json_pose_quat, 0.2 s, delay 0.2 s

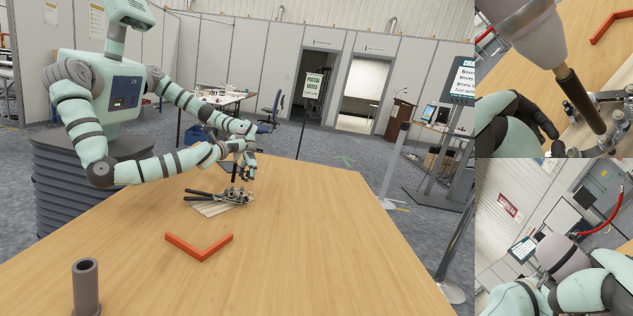R 574 18 224, -10 99 12, 99 9 7, 0, tips 30 55 86, 16 28 62, 5 28 61. L 615 -10 64, -16 -16 -97, -71 70 0, 0, tips 15 -32 91, 15 -47 92, 5 -36 62. Base. Camera 739 -945 449, -16 94 -30, 97 21 14
{"right": {"position": [0.574, 0.018, 0.224], "rotation": [0.536, -0.428, -0.507, -0.522], "gripper": 0.000, "thumb": [0.030, 0.055, 0.086], "index": [0.016, 0.028, 0.062], "middle": [0.005, 0.028, 0.061]}, "left": {"position": [0.615, -0.010, 0.064], "rotation": [0.104, 0.384, -0.916, 0.043], "gripper": 0.000, "thumb": [0.015, -0.032, 0.091], "index": [0.015, -0.047, 0.092], "middle": [0.005, -0.036, 0.062]}, "base": [0.000, 0.000, 0.000]}

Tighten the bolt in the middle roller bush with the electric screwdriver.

{"right": {"position": [0.576, 0.020, 0.221], "rotation": [0.533, -0.432, -0.510, -0.519], "thumb": [0.028, 0.064, 0.079], "index": [0.017, 0.036, 0.042], "middle": [0.005, 0.039, 0.045]}, "left": {"position": [0.615, -0.010, 0.065], "gripper": 0.001, "thumb": [0.014, -0.032, 0.090]}}
